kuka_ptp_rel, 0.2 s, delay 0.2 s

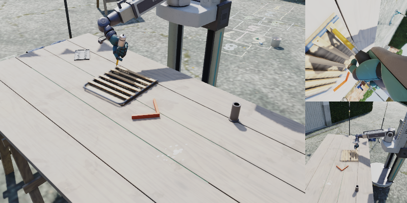R joints 15 71 64 54 -88 150, 590 46 115, 64 67 -39, -77 48 -43, 0, tips 36 65 102, 19 31 73, 6 29 74, -8 25 71, -21 27 71. Torso joints 691. Base. Camera 1573 1208 853, -61 -56 -56, -68 73 1

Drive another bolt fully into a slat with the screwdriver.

PTP_REL {A1 -0.14, A2 -0.03, A3 -1.2, A4 0.05, A5 0.13, A6 0.05}
